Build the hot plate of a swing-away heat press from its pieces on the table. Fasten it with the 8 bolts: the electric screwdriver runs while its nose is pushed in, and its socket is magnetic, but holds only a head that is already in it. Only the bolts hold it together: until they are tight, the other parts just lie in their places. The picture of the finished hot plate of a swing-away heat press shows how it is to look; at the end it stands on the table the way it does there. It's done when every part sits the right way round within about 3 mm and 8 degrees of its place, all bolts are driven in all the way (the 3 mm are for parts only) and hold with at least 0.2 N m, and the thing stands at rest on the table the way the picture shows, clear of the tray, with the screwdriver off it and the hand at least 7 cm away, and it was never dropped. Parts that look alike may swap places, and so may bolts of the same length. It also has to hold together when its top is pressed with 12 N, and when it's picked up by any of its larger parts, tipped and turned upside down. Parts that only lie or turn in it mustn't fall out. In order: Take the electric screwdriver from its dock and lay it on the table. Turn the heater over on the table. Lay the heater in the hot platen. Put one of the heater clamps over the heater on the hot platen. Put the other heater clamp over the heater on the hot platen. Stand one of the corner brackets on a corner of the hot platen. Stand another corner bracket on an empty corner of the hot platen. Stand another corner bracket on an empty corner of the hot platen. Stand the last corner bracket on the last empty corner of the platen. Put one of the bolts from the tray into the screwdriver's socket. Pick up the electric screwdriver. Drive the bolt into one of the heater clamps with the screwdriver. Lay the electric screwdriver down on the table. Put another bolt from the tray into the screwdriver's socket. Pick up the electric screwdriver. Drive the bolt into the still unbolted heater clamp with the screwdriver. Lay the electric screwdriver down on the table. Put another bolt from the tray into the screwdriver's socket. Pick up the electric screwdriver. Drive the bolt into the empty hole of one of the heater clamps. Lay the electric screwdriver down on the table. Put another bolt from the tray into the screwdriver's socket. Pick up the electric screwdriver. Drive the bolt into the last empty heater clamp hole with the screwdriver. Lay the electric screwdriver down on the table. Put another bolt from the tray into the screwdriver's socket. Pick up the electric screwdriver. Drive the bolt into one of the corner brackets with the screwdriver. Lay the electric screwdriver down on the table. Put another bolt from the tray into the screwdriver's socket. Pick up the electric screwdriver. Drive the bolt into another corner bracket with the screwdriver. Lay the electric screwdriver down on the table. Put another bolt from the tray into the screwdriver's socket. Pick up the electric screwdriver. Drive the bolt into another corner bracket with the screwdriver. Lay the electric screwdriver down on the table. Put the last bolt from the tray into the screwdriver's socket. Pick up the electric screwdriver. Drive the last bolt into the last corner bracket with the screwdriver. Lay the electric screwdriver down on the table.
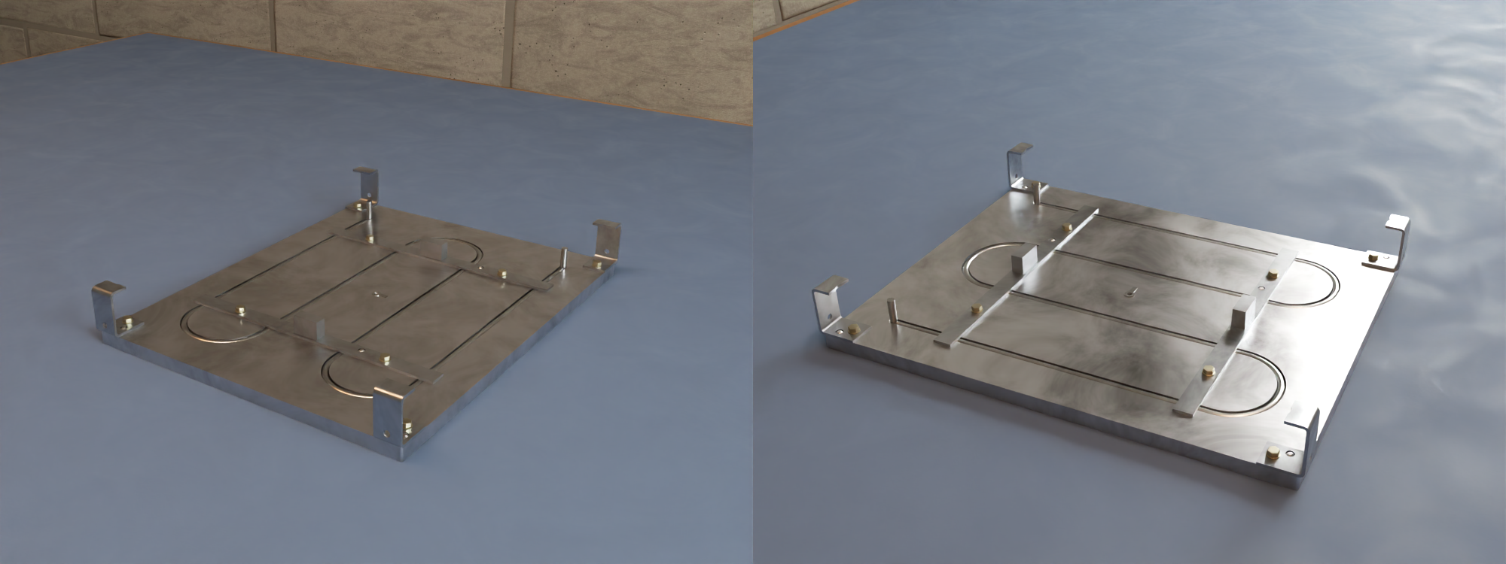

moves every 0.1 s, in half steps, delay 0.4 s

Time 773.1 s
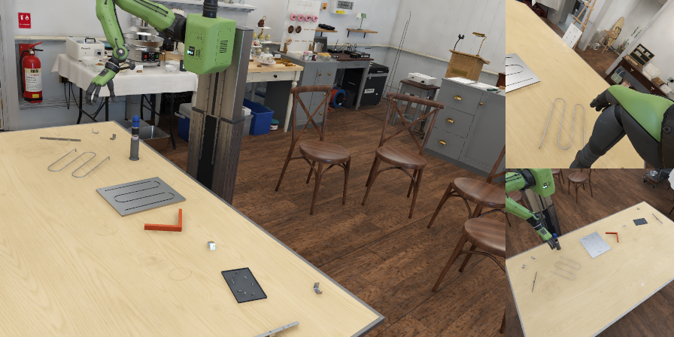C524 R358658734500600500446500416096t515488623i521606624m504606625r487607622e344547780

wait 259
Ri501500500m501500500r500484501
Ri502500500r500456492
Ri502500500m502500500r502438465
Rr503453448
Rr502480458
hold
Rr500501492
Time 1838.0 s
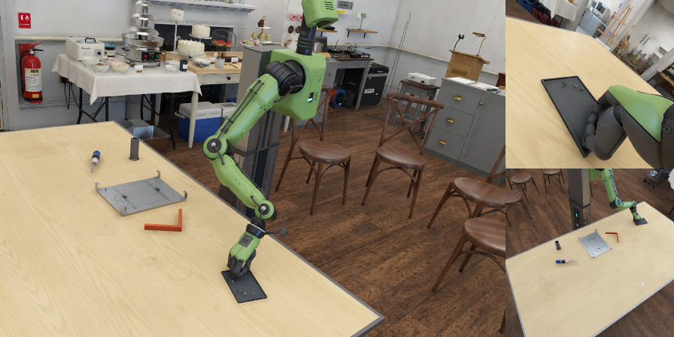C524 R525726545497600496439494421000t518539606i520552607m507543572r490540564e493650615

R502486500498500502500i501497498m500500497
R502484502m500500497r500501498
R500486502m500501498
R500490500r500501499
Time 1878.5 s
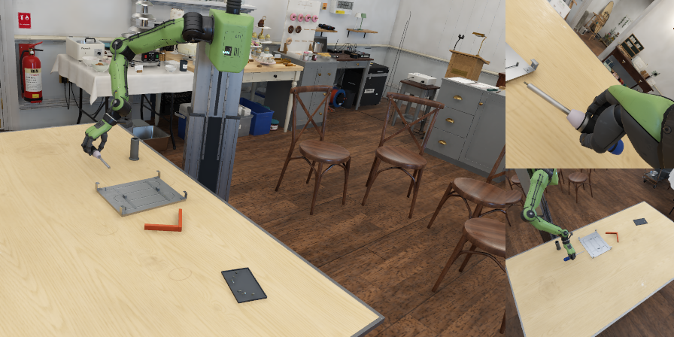C524 R361702696484598509434496425026t516529623i523570625m507569625r489543556e371605762

R520486469505464509500
R520486469505464509500m499486494
R520486469505466509500
R522486469502466511500
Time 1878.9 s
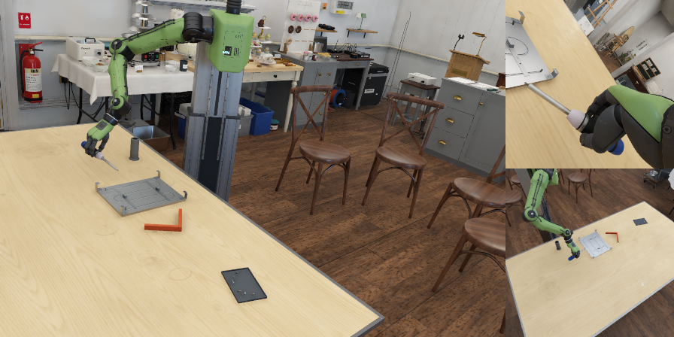C524 R364700689476597509456498410026t516529623i523570625m507569625r489543556e370605760

R522486469502464511500
R521484471502464511500
R519484471500466512500
R522486469500466512500t501525491
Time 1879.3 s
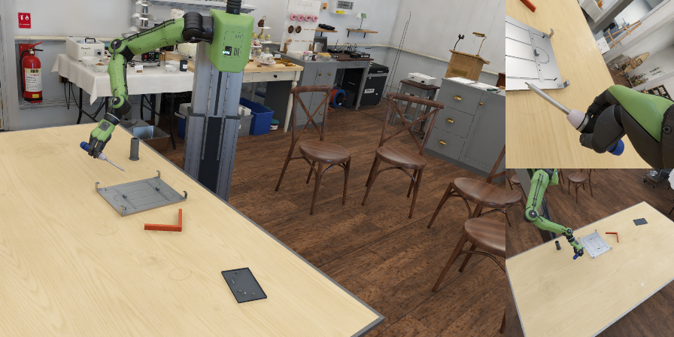C524 R368697682468595505480499402026t516529623i523570625m506569624r489543556e370605758

R521486471498466512500
R523484472498466512500
R523484472498464514500
R523486472496466513500
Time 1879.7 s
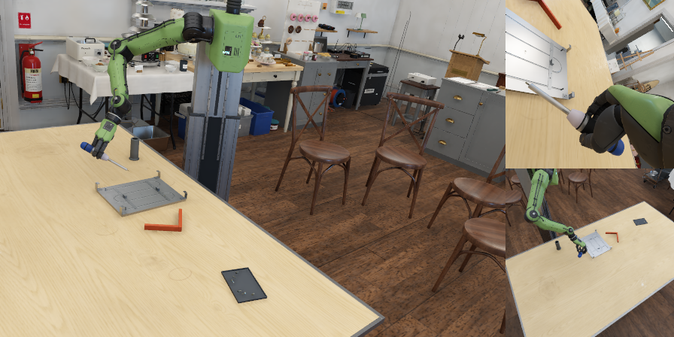C524 R371695675460592498505500400026t516529623i523570625m506569624r489543556e370605756

R521486471496466513500
R521486471493466515500
R525486474493466515500
R527484474491468515500t500525491
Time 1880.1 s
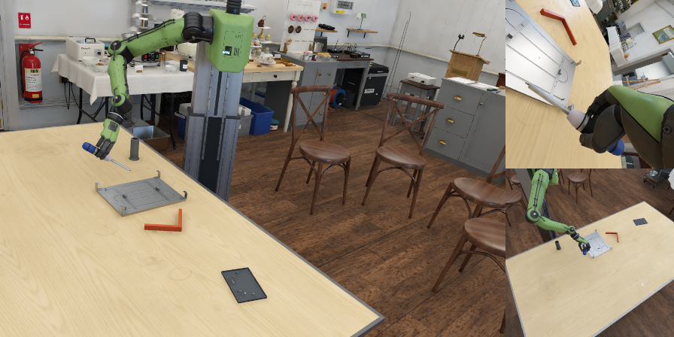C524 R375692669453587486530501405026t516529623i523570625m506569624r489543556e371606755

R529484473491468515500
R527484472489468514500
R529484473487468514500
R531486475487470514500
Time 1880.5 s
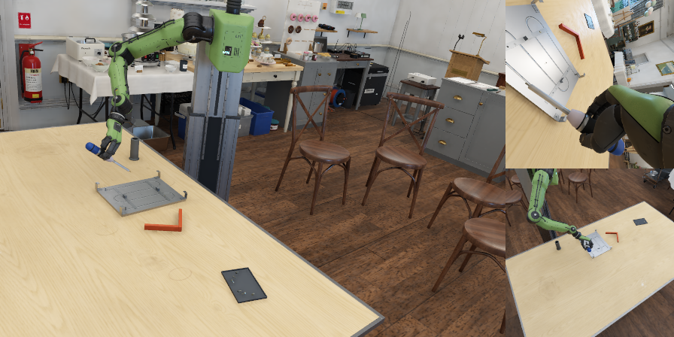C524 R380689662450581470553501415026t516529623i523570625m506569624r489543556e372608754

R528488480487474514500
R521490485490480510500
R516490489492484509500
R516492489493486507500
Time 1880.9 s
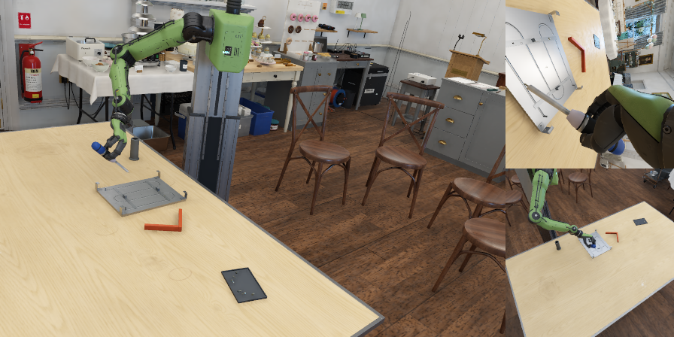C524 R385685656450573453570502429026t516529623i523570625m506569624r489543556e373611754

R518492489491486507500
R520492489491486507500
R520492487490486509500
R520492487488486508500
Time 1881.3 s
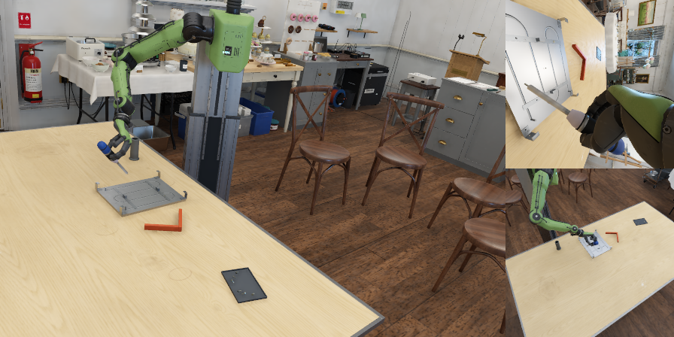C524 R390683652452565441580504440026t516529623i523570625m506569624r489543556e375614754

R520492489488486508500
R520492489489488506500
R520492489489488506500
R520492489488488508500
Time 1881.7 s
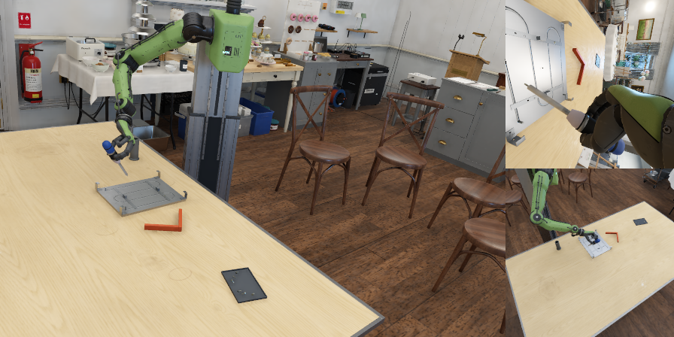C524 R393682649455558432585505447026t516529623i523570625m506569624r489543556e377616755

R522492490488488508500t500524491
R522494490487488506500
R522494492487488506500
R524496492486490508500
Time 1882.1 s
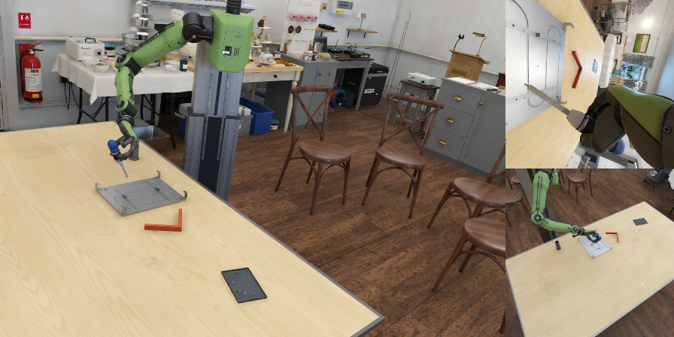C524 R398680646459550424589505455026t516529623i523570625m506569624r489543556e379620755

R526496492486490508500
R526496492485490507500
R526494492485490507500
R528492493485492506500
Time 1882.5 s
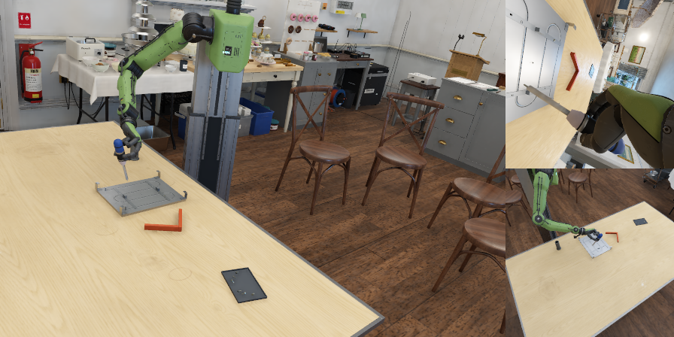C524 R402679644463541416592506462026t516529623i523569625m506569624r489543556e382623755

R534494492483492507500
R540496493478492510500
R531496495483494507500
hold
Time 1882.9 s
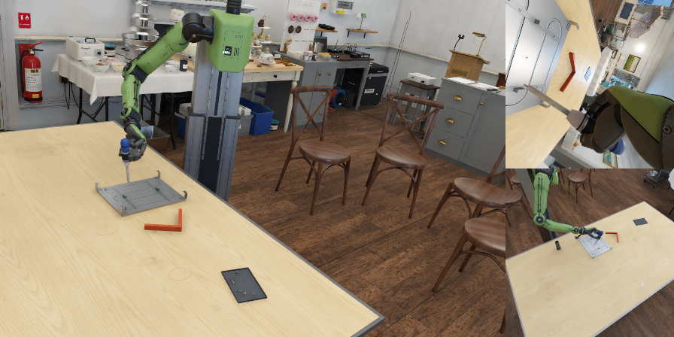C524 R407678642467530410594508468026t515529623i523569625m506569624r489543556e386628756

hold
hold
R500500502
hold
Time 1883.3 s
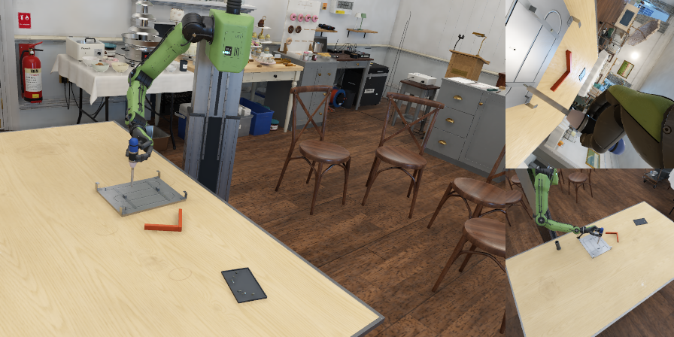C524 R414676640470516406595509471026t515529623i523569625m506569624r489543556e393634757

hold
hold
hold
hold
hold
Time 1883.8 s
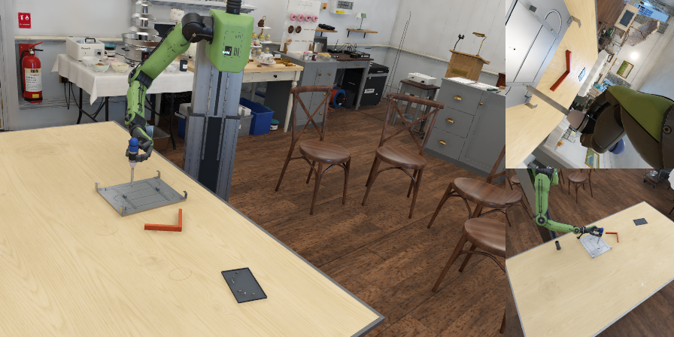C524 R414676640470517406595509471026t515529623i523569625m506569624r489543556e393634757

hold
hold
hold
hold
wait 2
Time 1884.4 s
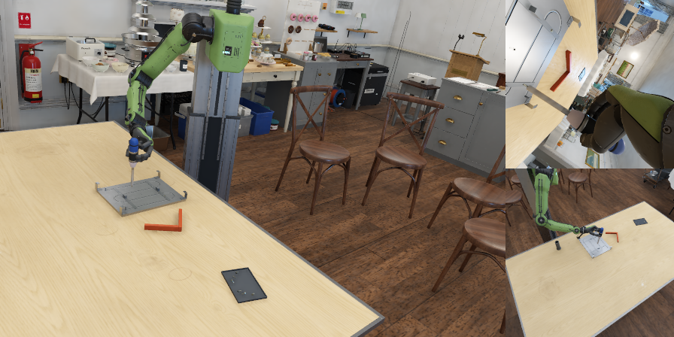C524 R414676640470517406595509471026t515529623i523569625m506569624r489543556e393634757

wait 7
Rm499486495
hold
hold
hold
hold
hold
hold
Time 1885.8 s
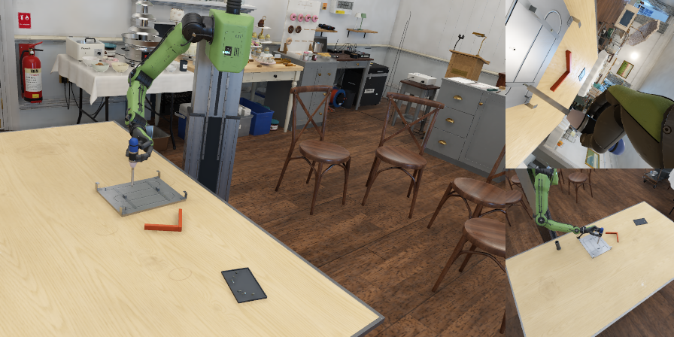C524 R414676640470517406595509471026t515529623i523569625m506569624r489543556e393634757

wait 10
Rt500524491
hold
hold
hold
hold
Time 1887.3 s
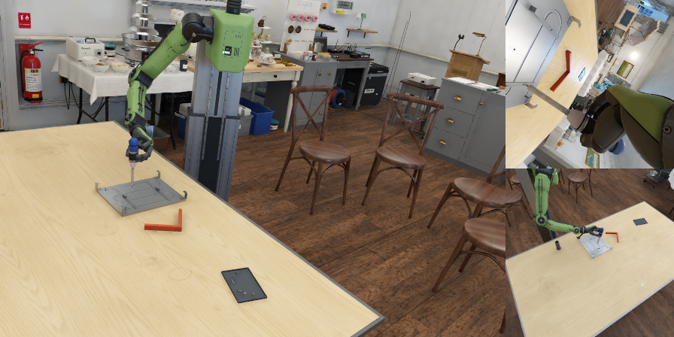C524 R414676640470517406595509471026t515529623i523569625m506569624r489543556e393634757

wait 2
R501502492502504502500
R503506480503510505500
R507510469507518507500
R513514460511520508500
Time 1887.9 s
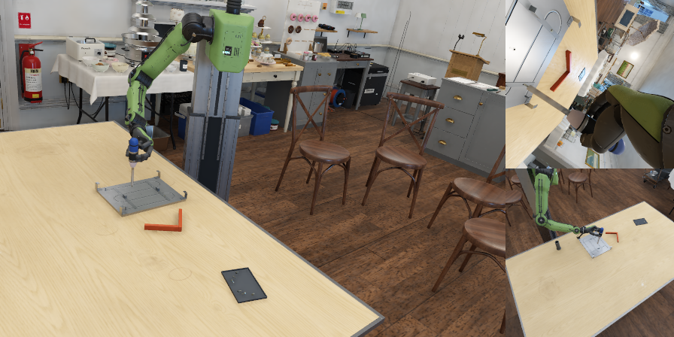C524 R414676640470517406595509471026t515529623i523569625m506569624r489543556e393634757

R522512457507518505500
R526506458502512502500
R520508465500508502500
R509518473500506502500
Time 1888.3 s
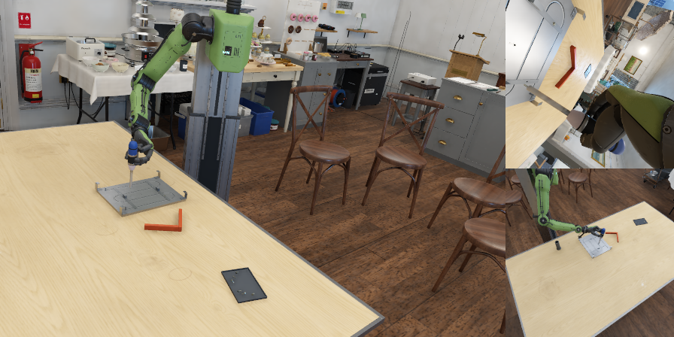C524 R414678635461519410592514463026t515529623i523569625m506569624r489543556e397637755

R503522482
R505518485500502500500m500486495
R506514489500502500500
R505510493
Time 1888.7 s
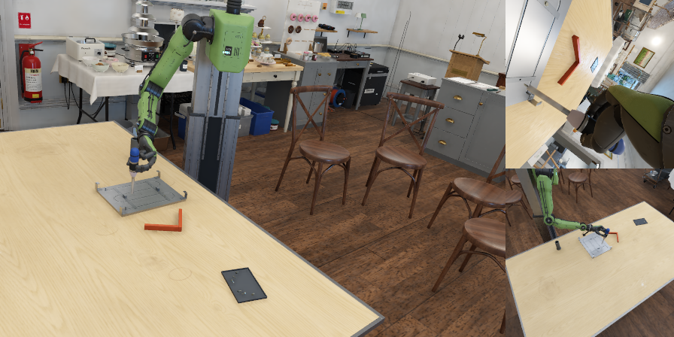C524 R418681627453520414588516456026t515529623i523569625m506569624r489543556e407643748

hold
R502500500
hold
hold
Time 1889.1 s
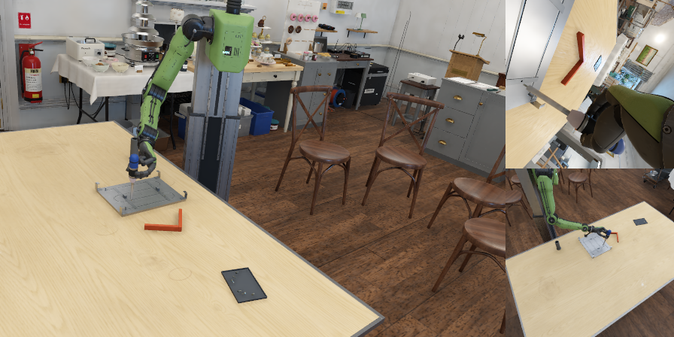C524 R418685624452519415587517454026t515529623i523569625m506569624r489543556e412645744

hold
hold
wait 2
Ri499487496
hold
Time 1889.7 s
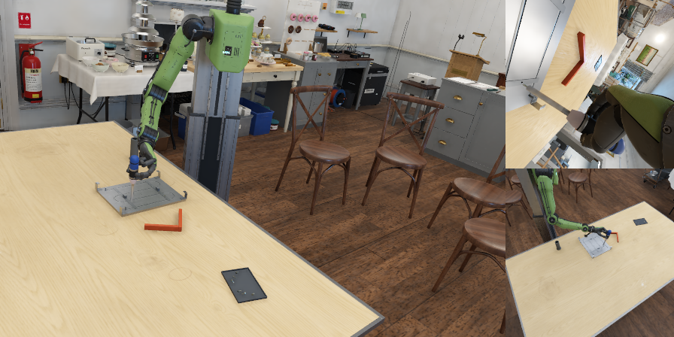C524 R419686624452519415587517454026t515529623i523569625m506569624r489543556e413646743

hold
hold
hold
hold
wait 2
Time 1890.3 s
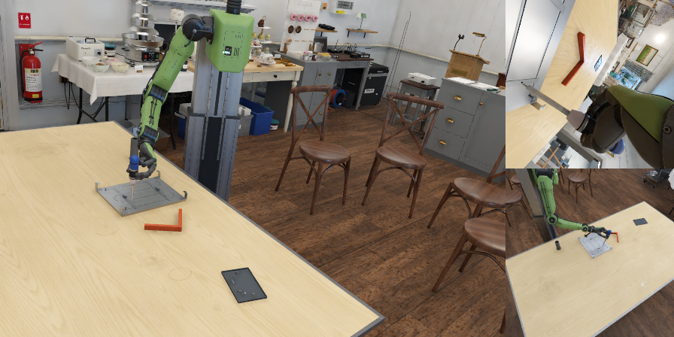C524 R419686624452519415587517454026t515529623i523569625m506569624r489543556e413646743

hold
hold
hold
hold
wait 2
